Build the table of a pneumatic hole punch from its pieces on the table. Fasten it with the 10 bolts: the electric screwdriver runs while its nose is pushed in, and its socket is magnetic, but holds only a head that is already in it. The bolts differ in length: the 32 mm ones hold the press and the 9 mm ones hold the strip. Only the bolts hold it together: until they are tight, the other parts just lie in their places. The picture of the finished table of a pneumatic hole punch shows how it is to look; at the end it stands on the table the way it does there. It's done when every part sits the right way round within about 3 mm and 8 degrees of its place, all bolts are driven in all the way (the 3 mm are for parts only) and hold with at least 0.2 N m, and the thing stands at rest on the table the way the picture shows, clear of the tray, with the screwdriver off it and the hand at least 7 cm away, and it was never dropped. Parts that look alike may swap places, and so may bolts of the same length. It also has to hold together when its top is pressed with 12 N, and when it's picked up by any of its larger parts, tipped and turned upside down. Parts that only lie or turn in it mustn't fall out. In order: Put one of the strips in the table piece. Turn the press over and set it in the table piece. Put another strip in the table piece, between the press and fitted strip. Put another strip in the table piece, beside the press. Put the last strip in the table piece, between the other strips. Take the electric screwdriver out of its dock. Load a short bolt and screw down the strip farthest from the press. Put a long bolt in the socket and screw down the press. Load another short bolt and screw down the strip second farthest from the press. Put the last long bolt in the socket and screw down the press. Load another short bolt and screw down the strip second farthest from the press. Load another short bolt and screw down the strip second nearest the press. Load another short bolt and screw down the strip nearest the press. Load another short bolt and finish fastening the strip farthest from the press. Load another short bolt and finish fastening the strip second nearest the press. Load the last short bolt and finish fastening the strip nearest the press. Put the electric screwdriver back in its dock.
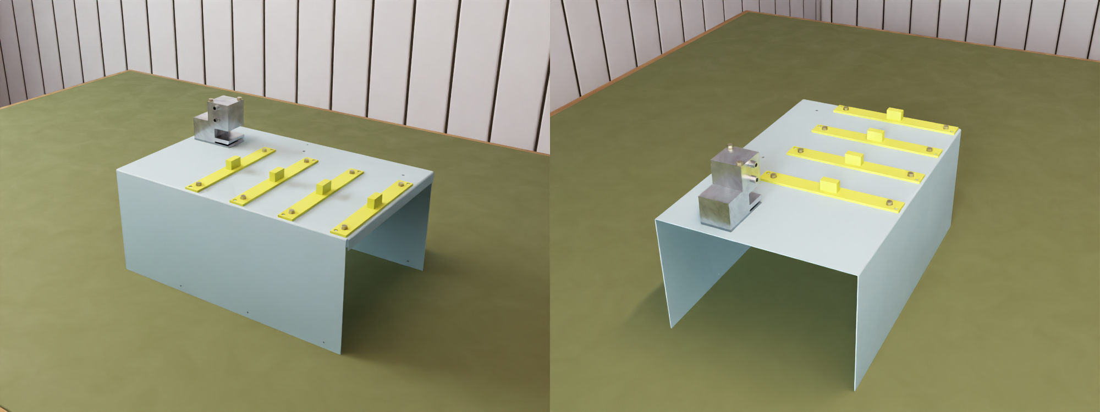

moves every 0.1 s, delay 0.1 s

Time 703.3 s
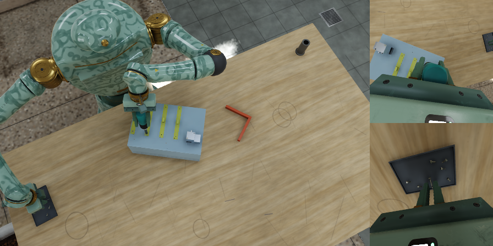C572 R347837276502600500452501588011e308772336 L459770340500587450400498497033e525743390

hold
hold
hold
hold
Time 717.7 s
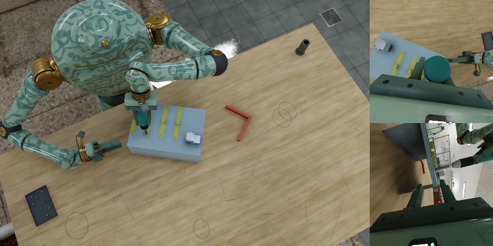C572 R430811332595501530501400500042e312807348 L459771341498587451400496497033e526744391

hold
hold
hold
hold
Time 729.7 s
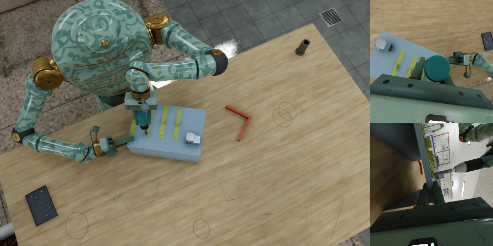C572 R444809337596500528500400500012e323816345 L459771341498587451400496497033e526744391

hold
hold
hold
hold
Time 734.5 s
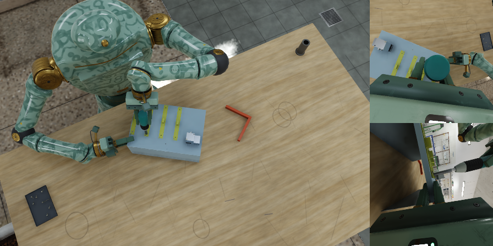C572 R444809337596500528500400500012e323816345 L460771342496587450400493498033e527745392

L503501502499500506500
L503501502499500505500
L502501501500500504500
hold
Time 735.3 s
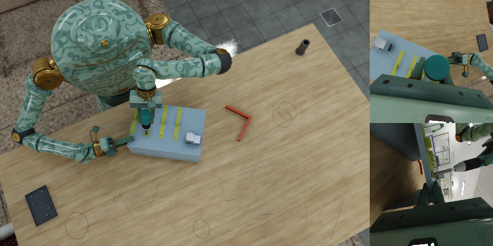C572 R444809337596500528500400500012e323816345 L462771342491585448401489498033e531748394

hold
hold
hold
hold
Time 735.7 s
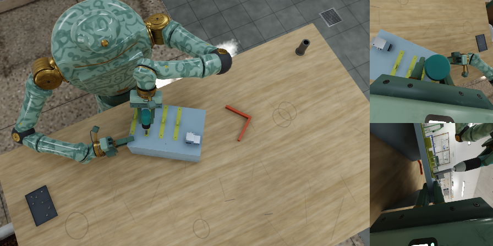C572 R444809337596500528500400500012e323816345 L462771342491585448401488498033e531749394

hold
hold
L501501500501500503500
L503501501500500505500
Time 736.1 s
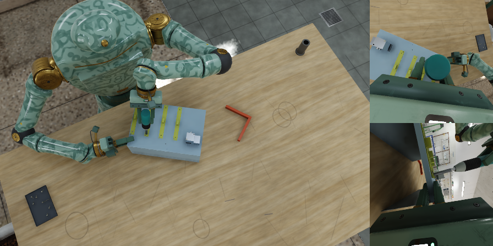C572 R444809337596500528500400500012e323816345 L462771342491585448401488498033e531749394

L503501502500500505500
L504500502499500505500
L505501502499500505500
L505501501500499505500e507514505
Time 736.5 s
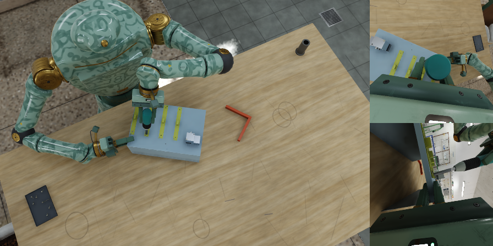C572 R444809337596500528500400500012e324816345 L463771343488584447401485499034e533751396

L504501501500499506500
L503501501
hold
hold
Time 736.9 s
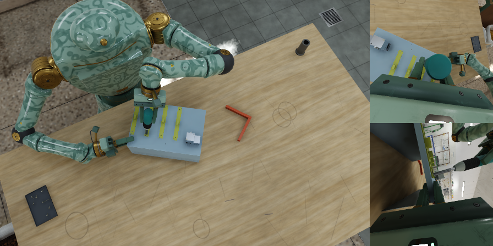C572 R444809337596500528500400500012e324815345 L463771343485583446402482499034e534754397

L503501501500500503500
hold
hold
hold
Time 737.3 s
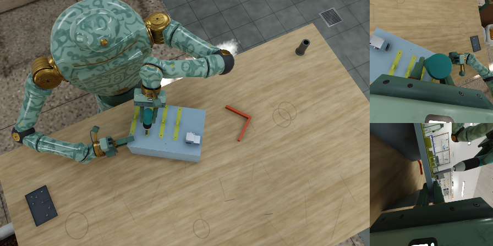C572 R444809337596500528500400500012e324815345 L463771343485583446402481499035e534754397

hold
hold
hold
hold
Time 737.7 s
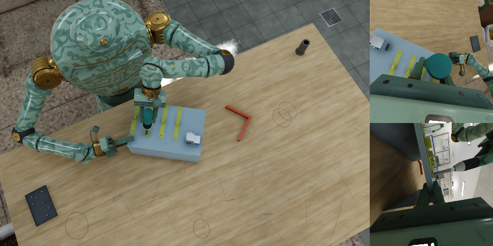C572 R444809337596500528500400500012e324815345 L463771343484583446402481499034e534754397

hold
L505500501500499503500
L506500501500500504500
L509500502499500505500
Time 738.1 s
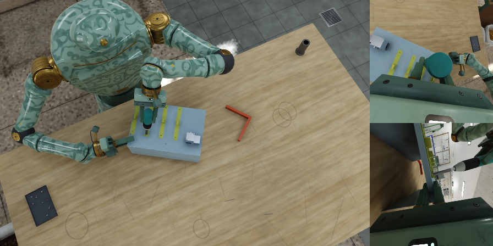C572 R444809337596500528500400500012e324815345 L463771343484582446402480499035e534754397

L509501502499499504500
L510501502499499505500
L511501502499499504500
hold
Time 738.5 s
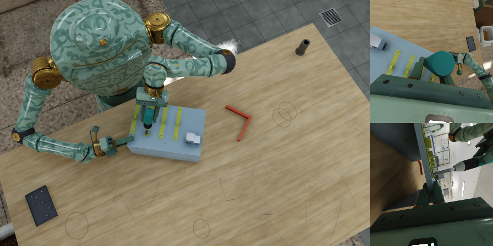C572 R444809337596500528500400500012e324815345 L464771344479580444403475500036e536758399

L511500500
L511500500500497501500
L511501500
L511500500
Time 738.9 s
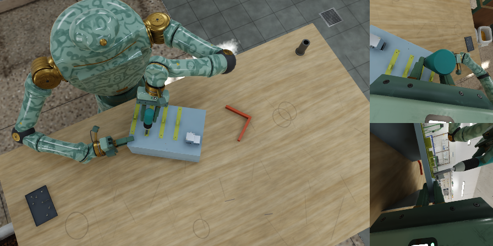C572 R444809337596500528500400500012e324815345 L464771344478580444404474501036e537759400

L511501500
L511500499
R499503499 L511501499
L512500499
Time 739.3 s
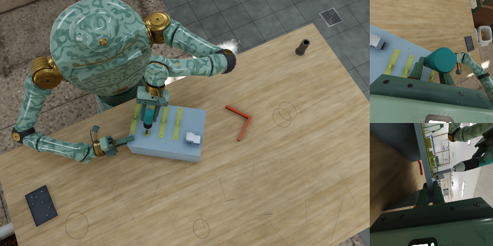C572 R444809337596500528500400500012e324815345 L464771345477580444404473501035e537759400

hold
L511502498
R499505499 L510501498
hold
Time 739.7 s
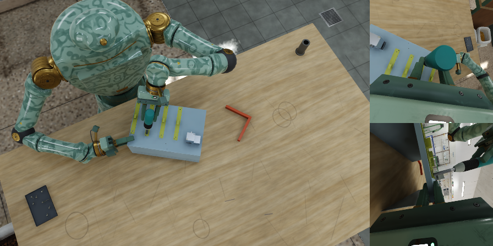C572 R445809337596500528500400500012e324815345 L464771345477579444404473501034e537759401

L511501498
L512502498500497501500
L513502499499497501500
L514503499500497501500
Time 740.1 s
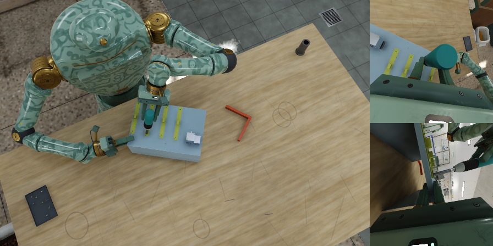C572 R445809337596500528500400500012e324815345 L464771345475578443404471502035e538761402

L516504498500497502500
L517504499499497502500
L517504499499496501500
hold
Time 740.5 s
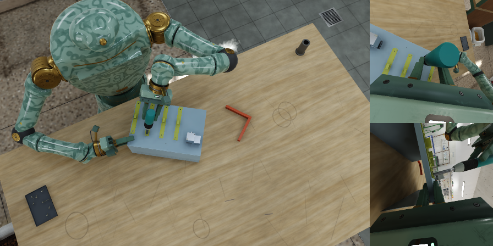C572 R445809337596500528500400500012e324815345 L465771346471576443406467504035e539763404

L516505497
L516504496
hold
hold
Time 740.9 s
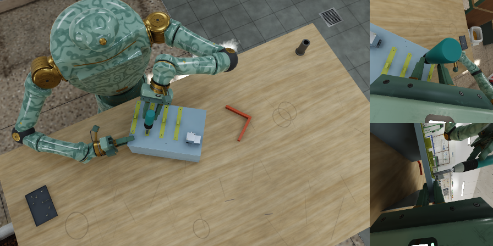C572 R445809337596500528500400500012e324815345 L465771347469576443406465504032e540765405

hold
hold
L516506491
hold
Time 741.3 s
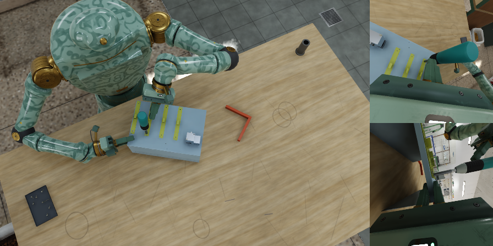C572 R445809337596500528500400500012e324815345 L468772346471577442406466502000e541764406

hold
hold
L501500499
hold
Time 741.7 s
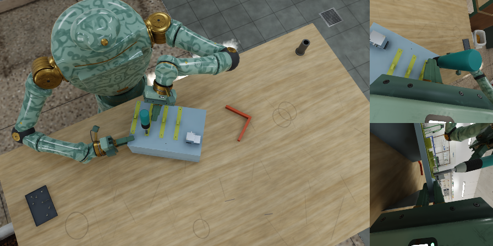C572 R445809337596500529500400500012e324815345 L469772346473577442405467500000e541764406

hold
hold
hold
hold
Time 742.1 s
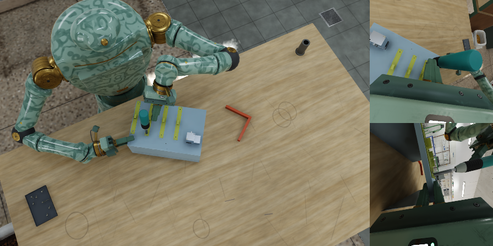C572 R445809337596500529500400500012e324815345 L469772346474577442405467500000e541764406

L498499498501500499500
R500497500500500500500 L500500500500500500500
hold
hold
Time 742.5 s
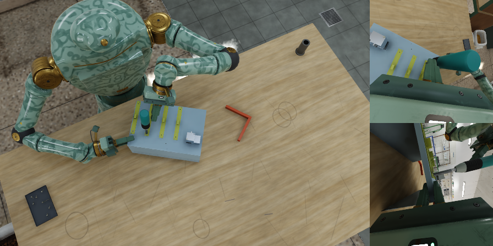C572 R445809337596500529500400500012e323815345 L469773345474577442405467500000e541764406

hold
hold
hold
hold
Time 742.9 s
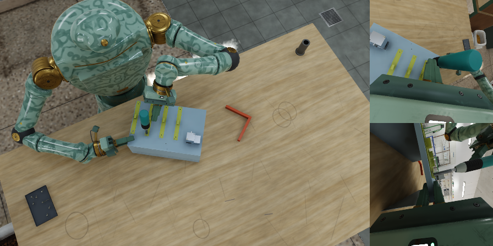C572 R445809337596500529500400500012e324815345 L469772345474577442405467500000e541764406

hold
hold
hold
hold
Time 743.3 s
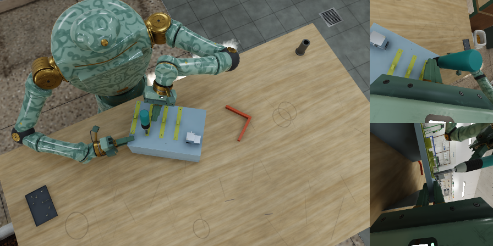C572 R445809337596500529500400500012e324815345 L469772345474577442405467500000e541764406

hold
hold
hold
hold
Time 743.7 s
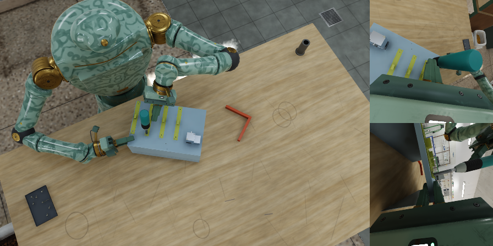C572 R445809337596500529500400500012e324815345 L469772345474577442405467500000e541764406

hold
hold
hold
hold
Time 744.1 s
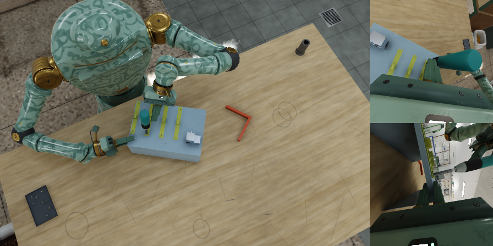C572 R445809337596500529500400500012e323815345 L469772345474577442405467500000e541764406

hold
hold
hold
hold
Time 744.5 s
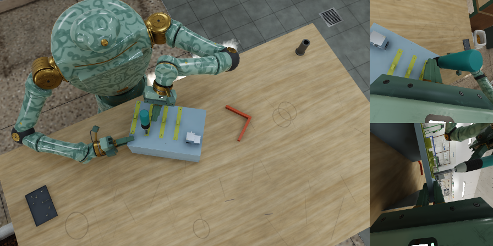C572 R445809337596500529500400500012e323815345 L469772345474577442405467500000e541764406

hold
hold
hold
hold
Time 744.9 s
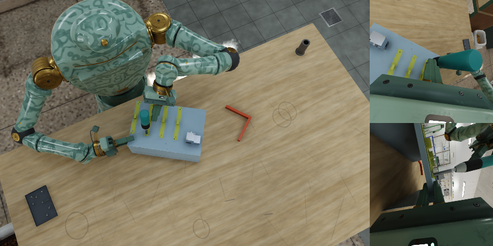C572 R445809337596500529500400500012e323815345 L469772345474577442405467500000e541764406

hold
hold
hold
hold
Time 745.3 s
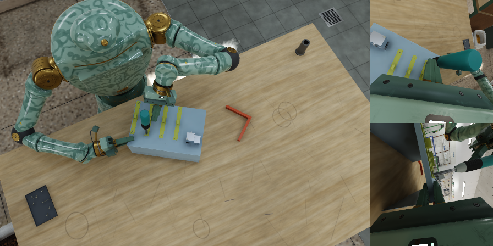C572 R444809337596500529500400500012e323815345 L469772345474577442405467500000e541764406

hold
hold
hold
hold
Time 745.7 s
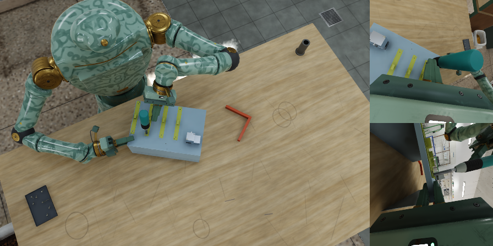C572 R444809337596500529500400500012e323815345 L469772345474577442405467500000e541764406

hold
hold
hold
hold
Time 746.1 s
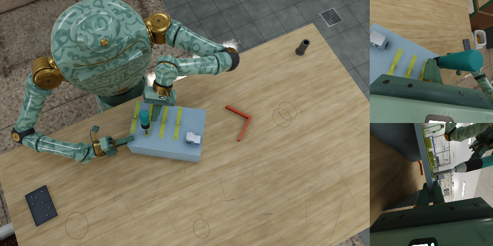C572 R444809337596500529500400500012e323815345 L469772345474577442405467500000e541764406

hold
hold
hold
hold
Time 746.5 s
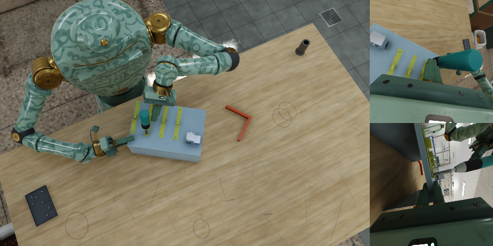C572 R444809337596500529500400500012e323815345 L469772345474577442405467500000e541764406

hold
hold
hold
hold
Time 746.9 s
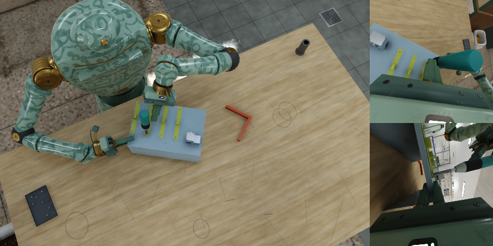C572 R444809337596500528500400500012e323815345 L469772345474577442405467500000e541764406

hold
hold
hold
hold
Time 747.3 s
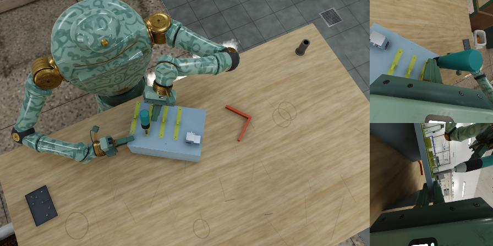C572 R444809337596500529500400500012e323815345 L469772345474577442405467500000e541764406

hold
hold
hold
hold
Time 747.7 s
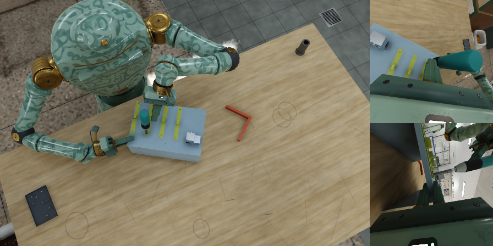C572 R444809337596500529500400500012e323815345 L469772345474577442405467500000e541764406

hold
hold
hold
hold
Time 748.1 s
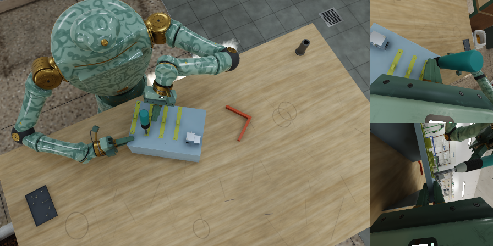C572 R444809337596500529500400500012e323815345 L469772345474577442405467500000e541764406

hold
hold
hold
hold
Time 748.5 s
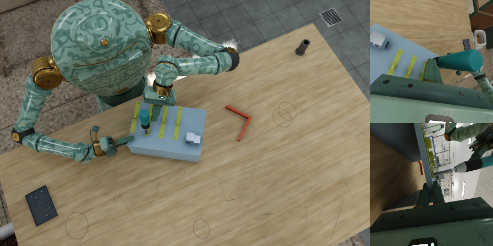C572 R444809337596500529500400500012e323815345 L469772345474577442405467500000e541764406

hold
hold
hold
hold
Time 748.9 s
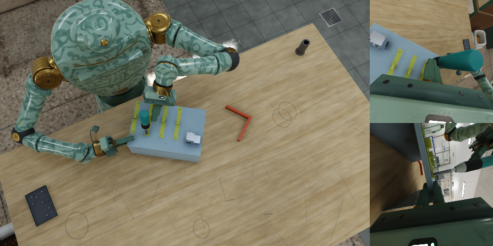C572 R444809337596500529500400500012e323815345 L469772345474577442405467500000e541764406

hold
hold
hold
hold
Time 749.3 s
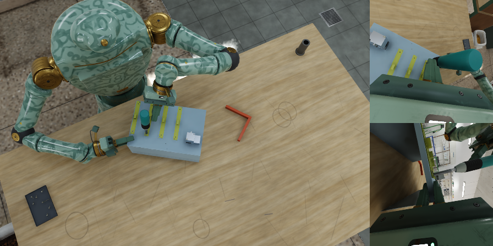C572 R444809337596500529500400500012e323815345 L469772345474577442405467500000e541764406

hold
hold
hold
hold
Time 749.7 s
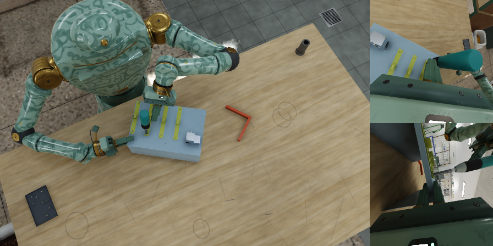C572 R444809337596500529500400500012e323815345 L469772345474577442405467500000e541764406

hold
hold
hold
hold
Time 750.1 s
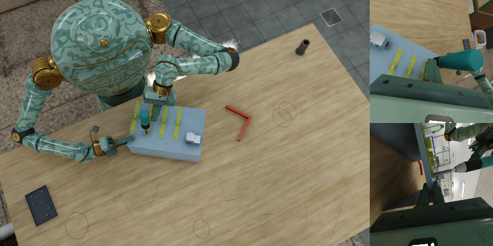C572 R444809337596500529500400500012e324815345 L469772345474577442405467500000e541764406

hold
hold
hold
hold
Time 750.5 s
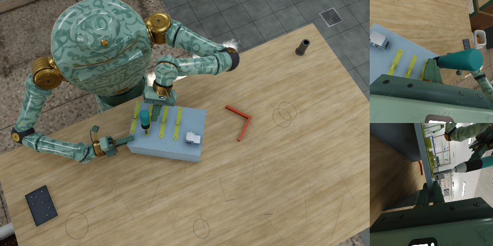C572 R444809337596500529500400500012e323815345 L469772345474577442405467500000e541764406

hold
hold
hold
hold
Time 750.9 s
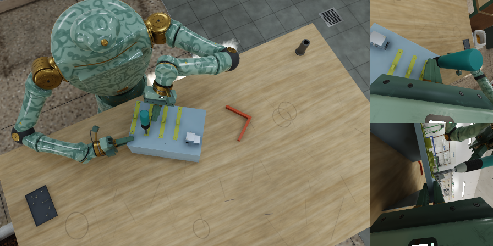C572 R444809337596500529500400500012e323815345 L469772345474577442405467500000e541764406

hold
hold
hold
hold
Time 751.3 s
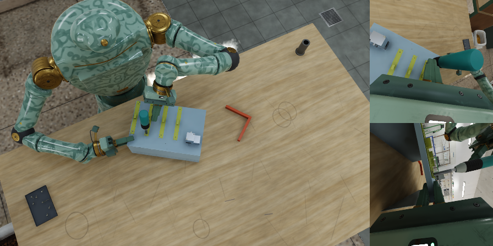C572 R444809337596500529500400500012e323815345 L469772345474577442405467500000e541764406

hold
hold
hold
hold
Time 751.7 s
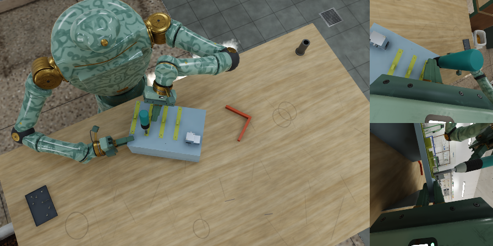C572 R444809337596500528500400500012e323815345 L469772345474577442405467500000e541764406

hold
hold
hold
hold
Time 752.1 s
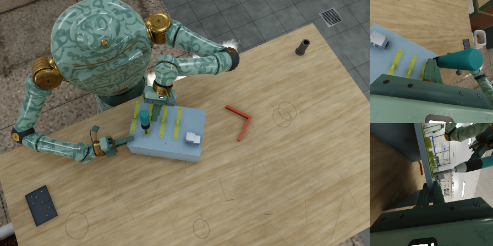C572 R444809337596500529500400500012e323815345 L469772345474577442405467500000e541764406

hold
hold
hold
hold
